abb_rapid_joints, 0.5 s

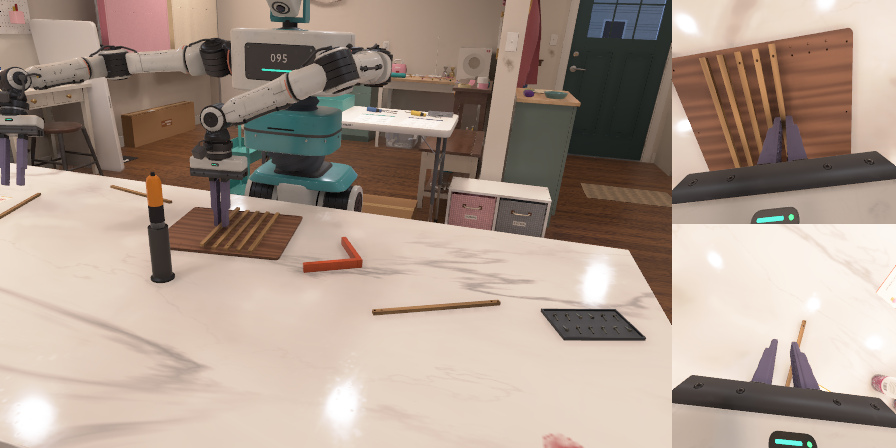R joints 65 77 -69 66 -79 66 -42, 511 -581 95, 36 16 -92, 43 -90 1, 24. L joints 94 1 -114 87 -85 66 93, 407 -46 28, 0 0 -100, 15 -99 0, 9. Torso joints 329. Base. Camera 1454 561 495, -89 -26 -37, -30 95 4
T_ROB_R: MoveAbsJ [65.1,77.3,-69.4,65.9,-78.6,65.9,-41.9], vmax, fine, tool0;
T_ROB_R: g_MoveTo 24.1;
T_ROB_L: MoveAbsJ [93.5,0.7,-113.8,86.9,-84.9,66.4,93.1], vmax, fine, tool0;
T_ROB_L: g_MoveTo 8.5;
Set_torso [328.9];
Set_base [0.0,0.0,0.0];

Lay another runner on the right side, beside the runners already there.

T_ROB_R: MoveAbsJ [65.3,70.4,-70.5,52.3,-80.9,66.3,-40.7], vmax, fine, tool0;
T_ROB_L: MoveAbsJ [93.8,0.7,-114.0,86.9,-84.5,66.3,93.0], vmax, fine, tool0;
T_ROB_L: g_MoveTo 0.4;
